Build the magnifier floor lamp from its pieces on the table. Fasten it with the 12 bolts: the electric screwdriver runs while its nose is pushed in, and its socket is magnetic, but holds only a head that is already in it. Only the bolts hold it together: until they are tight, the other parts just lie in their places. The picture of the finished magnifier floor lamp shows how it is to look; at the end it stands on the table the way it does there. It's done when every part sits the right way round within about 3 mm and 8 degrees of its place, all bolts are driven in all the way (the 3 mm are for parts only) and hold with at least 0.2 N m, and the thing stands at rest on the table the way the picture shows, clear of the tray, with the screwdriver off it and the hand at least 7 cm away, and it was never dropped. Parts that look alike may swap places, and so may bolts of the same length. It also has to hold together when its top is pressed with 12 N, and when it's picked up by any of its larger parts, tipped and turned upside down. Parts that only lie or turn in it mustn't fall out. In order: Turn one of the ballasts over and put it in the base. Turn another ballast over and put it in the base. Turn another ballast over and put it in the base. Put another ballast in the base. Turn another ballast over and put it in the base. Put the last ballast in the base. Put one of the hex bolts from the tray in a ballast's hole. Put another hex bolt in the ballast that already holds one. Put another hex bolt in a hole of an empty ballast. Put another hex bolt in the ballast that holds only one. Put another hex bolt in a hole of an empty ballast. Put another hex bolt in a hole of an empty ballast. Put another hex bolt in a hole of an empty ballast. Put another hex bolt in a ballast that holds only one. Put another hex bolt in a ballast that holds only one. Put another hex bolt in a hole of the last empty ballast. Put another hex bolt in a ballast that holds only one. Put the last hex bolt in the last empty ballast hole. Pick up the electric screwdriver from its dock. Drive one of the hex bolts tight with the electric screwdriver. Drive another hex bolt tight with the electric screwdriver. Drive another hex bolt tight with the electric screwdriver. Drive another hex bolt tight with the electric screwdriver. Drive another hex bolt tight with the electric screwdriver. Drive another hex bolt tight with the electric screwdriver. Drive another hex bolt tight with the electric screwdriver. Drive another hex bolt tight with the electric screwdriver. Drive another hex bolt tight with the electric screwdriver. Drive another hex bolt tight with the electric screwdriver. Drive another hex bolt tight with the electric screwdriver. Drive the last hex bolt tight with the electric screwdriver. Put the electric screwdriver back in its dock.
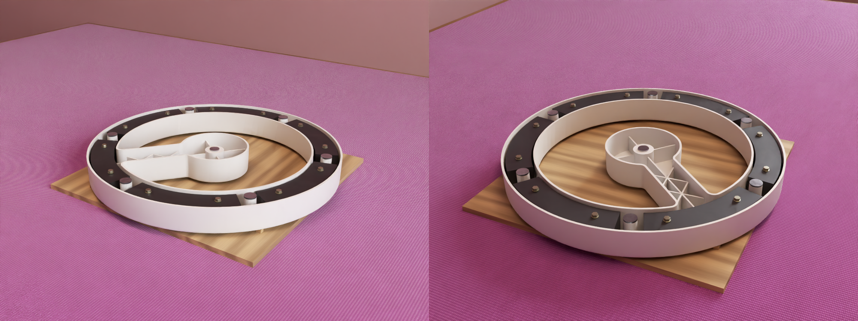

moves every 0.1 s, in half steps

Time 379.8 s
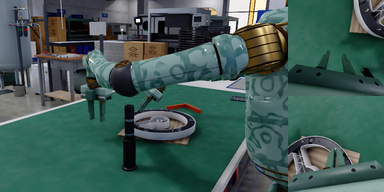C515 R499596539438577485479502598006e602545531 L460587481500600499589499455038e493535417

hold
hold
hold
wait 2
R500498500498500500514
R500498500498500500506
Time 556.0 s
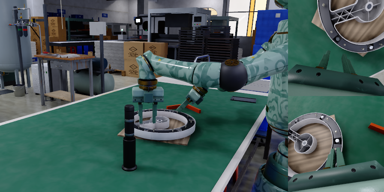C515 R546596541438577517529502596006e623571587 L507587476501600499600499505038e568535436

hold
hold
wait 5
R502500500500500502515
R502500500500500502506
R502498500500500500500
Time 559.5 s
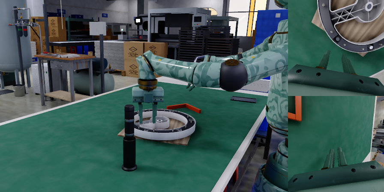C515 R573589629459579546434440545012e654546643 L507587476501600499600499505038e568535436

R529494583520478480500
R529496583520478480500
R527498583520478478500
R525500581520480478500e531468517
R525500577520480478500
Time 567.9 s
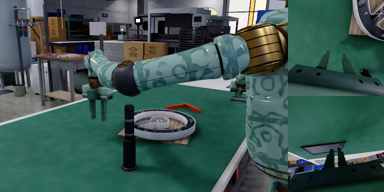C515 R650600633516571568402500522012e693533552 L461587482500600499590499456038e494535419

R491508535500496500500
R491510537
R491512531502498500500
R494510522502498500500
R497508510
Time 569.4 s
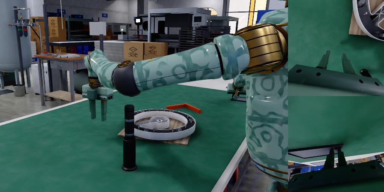C515 R649605641514571569402500520012e686538554 L461587482500600499590499456038e494535419

hold
R500500498500500502488
hold
hold
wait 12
R502492500
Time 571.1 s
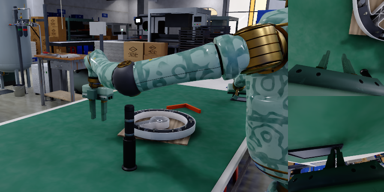C515 R649606641514571569402499520006e686538554 L461587482500600499590499456038e494535419

R502482498
R493468491498500502500
R476458482497502508500
R453464466495508516500
R428482449492510521500
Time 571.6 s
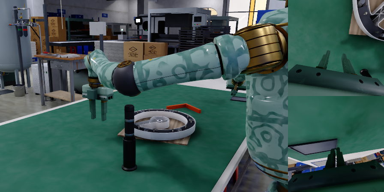C515 R643598637510573567403493522006e689534554 L461586482500600499590499456038e494535419

R417494442492512525500
R411496440490512525500
R413494440488512525500
R411492438488514525500e469506509
R411494438488514525500
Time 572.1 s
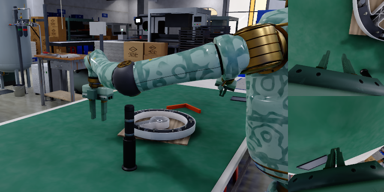C515 R619596620500581559410474536006e682537556 L461587482500600499590499456038e494535419

R413496440488514525500
R415498440488514525500
R413498438488514523500
R417496438486514523500
R415492438486514523500
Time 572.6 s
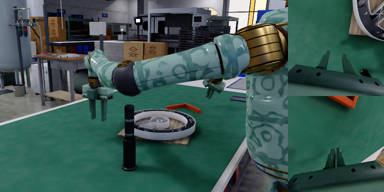C515 R598596605489585551423461550006e671542557 L461587482500600499590499456038e494535419

R417492438486514523500
R417494438486514523500
R415494436484514523500
R413494436484514523500
R415494438484514521500
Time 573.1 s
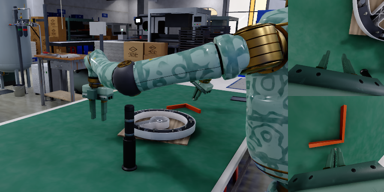C515 R572594585475588539442454567006e656547556 L461587482500600499590499456038e494535419

R415494438484514521500
R415492438482514520500e439510490
R415490438482514520500
R411490436482516520500
R413492440482516518500
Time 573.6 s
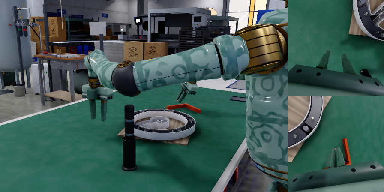C515 R547592568463589529462458582006e639551553 L461587482500600499590499456038e494535419

R413494440480514518500
R415492440480514518500
R417492440482514518500
R417492440482514518500
R415492438480514518500
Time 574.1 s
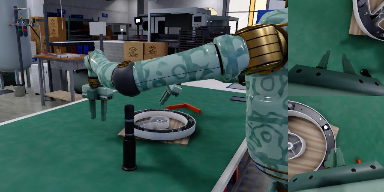C515 R523591551452586518481469593006e620553543 L461587482500600499590499456038e494535419

R415490438478514518500
R417488438478514518500
R417488436478514516500
R415488436478514516500
R417486438478512516500
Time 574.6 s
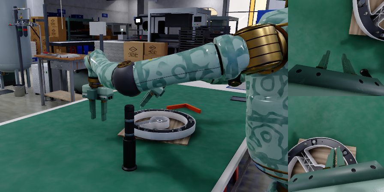C515 R499588534442581507497489599006e603551529 L461587482500600499590499456038e494535419

R432498450481510514500
R453518464487508511500
R474526480493504505500
R490526495
R500518502
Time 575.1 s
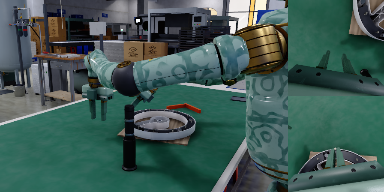C515 R488592525436577502504500600006e594548519 L461587482500600499590499456038e494535419

hold
R502500500
hold
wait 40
R504500496
R507502495500502502500
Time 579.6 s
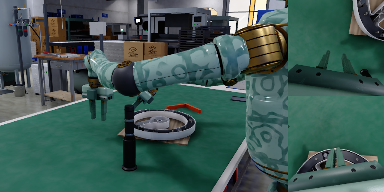C515 R488593525436577502503500600006e595549519 L461587482500600499590499456038e494535419

R507502495
R507502495500500500500
R507502493
R509502491
hold
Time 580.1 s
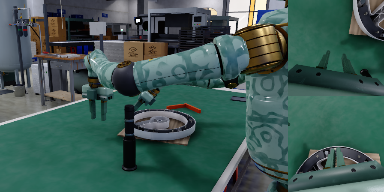C515 R489594523436577503504500600006e597552520 L461587482500600499590499456038e494535419

R504502496
R502504498
R500504498
R500502498
R502502498
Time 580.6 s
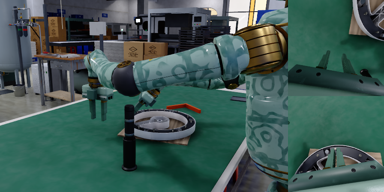C515 R490595522436577503504500600006e597552520 L461587482500600499590499456038e494535419

hold
R502502500
hold
R502502500
R500502500
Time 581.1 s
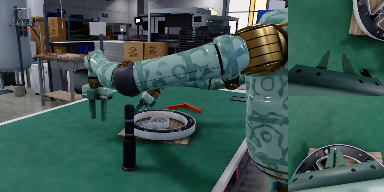C515 R490596522436577503504500600006e597553520 L461587482500600499590499456038e494535419

R500502500
hold
hold
hold
hold
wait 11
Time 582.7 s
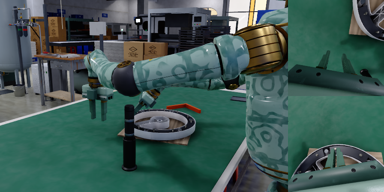C515 R490597522436577502504500600006e597553520 L461587482500600499590499456038e494535419

hold
hold
hold
hold
hold
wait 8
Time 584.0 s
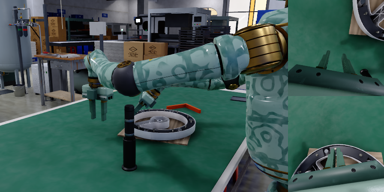C515 R490597522436577502504500600006e597553520 L461587482500600499590499456038e494535419

hold
hold
hold
hold
hold
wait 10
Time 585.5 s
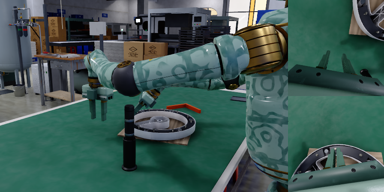C515 R490597522436577502504500600006e597553520 L461587482500600499590499456038e494535419

hold
hold
hold
hold
hold
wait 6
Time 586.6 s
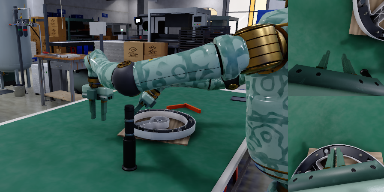C515 R490597522436577502504500600006e597553520 L461587482500600499590499456038e494535419

hold
R500500500500500500515
R500500500500500500506
hold
hold
L502498498500500500504
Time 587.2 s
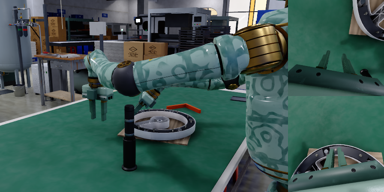C515 R490597522436577502504500600012e597553519 L461587482500600499590499456038e494535419

R502490500 L503494492
R502480498500500500507 L504490482
R514468501e514498523 L509482465500498500500
R532458505500500500506 L515472445500496500500
R557462511 L520460430500494500500
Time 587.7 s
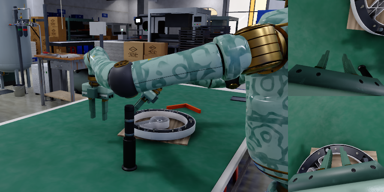C515 R492592523436577503504500600025e600553524 L462584477500600499590499457042e492534409

R579472519500500500506 L523454420500494500505
R592480522 L524452414500494498500
R596484523500500500506 L524452410498492498500
R594486523 L524452410498492498500
R594486523498500498506 L526452410500490498505
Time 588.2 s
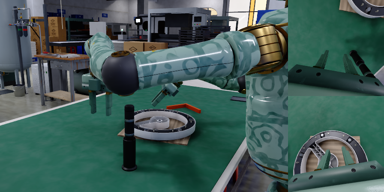C515 R515585528435576503504500600037e622561537 L468571454500600499593500462047e493525384

R595488521 L528454410500486498500
R593488518500498500506 L526456410498482498503
R595486519 L526454412498476500500
R597486521498500498506 L524452416498470500500
R597486521 L521456426498466498500
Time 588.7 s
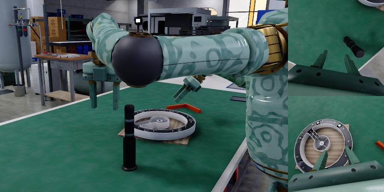C515 R543580534435576503504500600055e645562546 L476558427499600499598501482055e502515361

R595484521500500498504 L518466437500464498503
R585488520 L515476449500464500500
R575488519 L512480457500462500500
R555492513 L509484467500462498500
R537496507 L506486472498464498500
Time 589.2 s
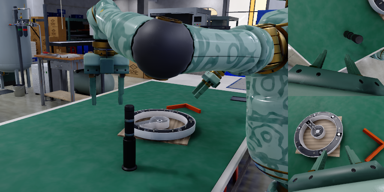C515 R564577539436577503504500600059e667557551 L479551415500600500599500514058e511510350

R518498502 L506490478498464500500
R506500501500500500504 L506492482500464500504
L505492484500464500500
R502500500500500500497 L503494488500464500500
L503496490500464500497
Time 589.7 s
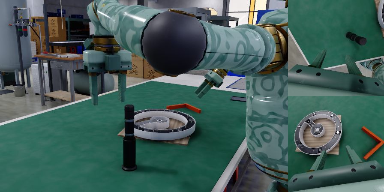C515 R567577540436577503504500600062e670556551 L481549410500600499588500548062e514508347

L503496492500464500500
R500498498 L503496492500464500500
L503496492500464500500
L503496494500466500500e504502496
L503496494500466500500
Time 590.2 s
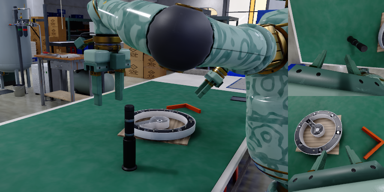C515 R567577540436577503504500600060e670556551 L481548407500600500564500577059e516507345

L503496494500464500500
L503496494500464500504
L503496494500468500500
L503498494500472500497
L501498494500480500500
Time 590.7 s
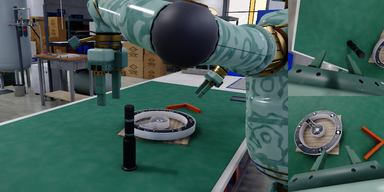C515 R567577540436577503504500600060e670556551 L482547406500600499535501593061e517505344

L500498496500488500500
hold
L500500500500498500500
hold
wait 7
B500499500
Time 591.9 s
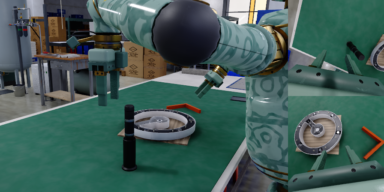C515 R567577540436577503504500600060e670556551 L482547406500600499530501595060e518505344

B503490499
B507475498
B511462498
L505494507500500502500 B513455498
R502500502 B513456498
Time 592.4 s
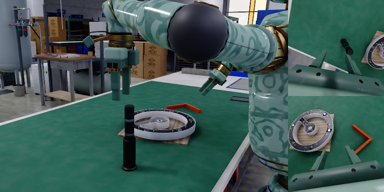C515 R574577551436577503505500600060e679556564 L488547418500600500530500595060e525505358

B510465498
L498502496 B506479498
hold
hold
hold
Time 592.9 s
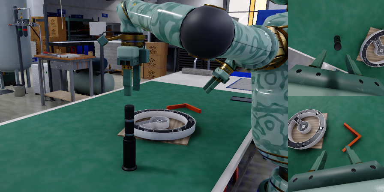C515 R582577563436577503505500600060e685556573 L495547429499600500531500595060e531505368

hold
hold
hold
hold
hold
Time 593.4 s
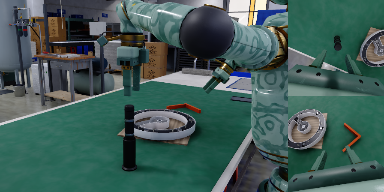C515 R582577563436577503505500600060e685556573 L495547430499600500531500595060e531505368

hold
hold
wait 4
L500502500
L500508500
L500516498
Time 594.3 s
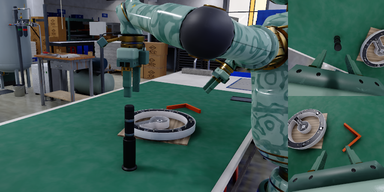C515 R582577563436577503505500600060e685556573 L495548430500600500531500595060e531505368

L502526498
L502528498
L502520500
L502512500
hold
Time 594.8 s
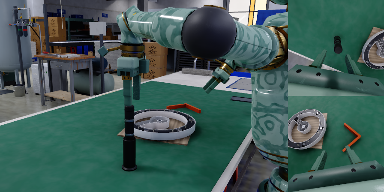C515 R582577563436577503505500600060e685556573 L495554430500600500531500595060e531505367

hold
hold
L500500500
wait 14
L500502500500500500503
L498508504
L493520507500500500492
L489538509
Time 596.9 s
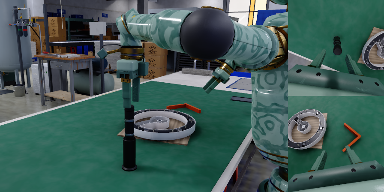C515 R582577563436577503505500600060e685556573 L494557431500600500531500595055e530506368

L489550509500500500496
L493558505
L498558502502500500496
L500552500
L500542500500502502497
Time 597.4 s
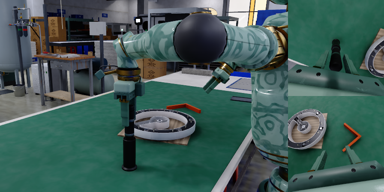C515 R582577563436577503505500600060e685556573 L493572432500600500531500595047e528508370

L500528500
L502514498500500500500
hold
hold
L500498500502500500460
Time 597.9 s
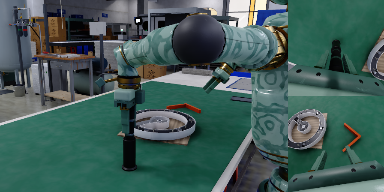C515 R582577563436577503505500600060e685556573 L493576432500600500531500595044e528508370

L500500500502500500460
L500500500500500500490
L500500500500500500490
L500500500500500500490
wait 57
L500498500
L500488500
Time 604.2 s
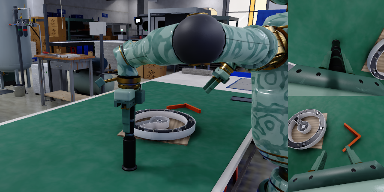C515 R582577563436577503505500600060e685556573 L493576432500600500532500595029e528508370

L502474498
L504454498e507500495
L504436500
L502420500
L500410502
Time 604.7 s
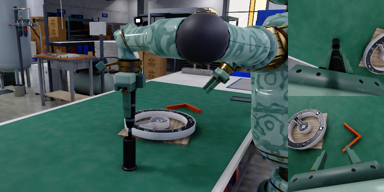C515 R582577563436577503505500600060e685556573 L493565432500600500531500595029e529507369

L501408516500504500500
L503418538500510500500
L506458569498516500500
L508502591498522500500
L509520599500526500500e438552583
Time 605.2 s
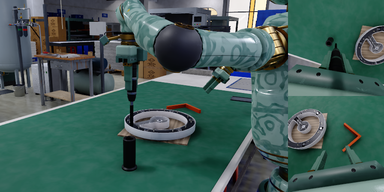C515 R582577563436577504505500600060e685556573 L494548446500600499542501591029e518514381

L509520599502526500500
L511520601502524500500
L511524601502524500500
L509524601502526500500e470524592
L507522597500524500500
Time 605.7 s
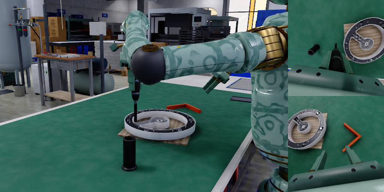C515 R582577563436577503505500600060e685556573 L496554471500600500561500579029e506524406

L508518589502522500500e485510581
L509516575502520500500
L507512551502514502500
L503508530502508502500
L501502514
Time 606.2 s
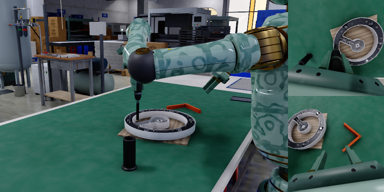C515 R582577563436577503505500600060e685556573 L498559491500600500574500567029e504527423

hold
L502498498
hold
hold
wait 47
L502502498
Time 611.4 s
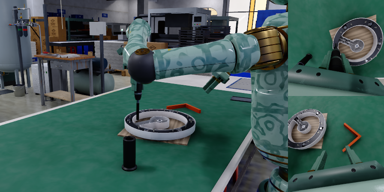C515 R582577563436577503505500600060e685556573 L498559492500600500574500567029e504527423

L505510494
L507520493
L507526493
L505522494
L502510498
